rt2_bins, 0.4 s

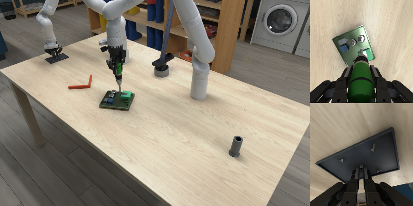R 347 -751 31, -20 -31 -93, 85 -53 0, 8. L 379 3 197, 0 0 -100, -99 -16 0, 39. Camera 1103 897 831, -60 -52 -61, -66 75 0

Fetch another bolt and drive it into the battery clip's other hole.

0 128 128 128 128 128 128 255 127 127 127 128 128 128 166
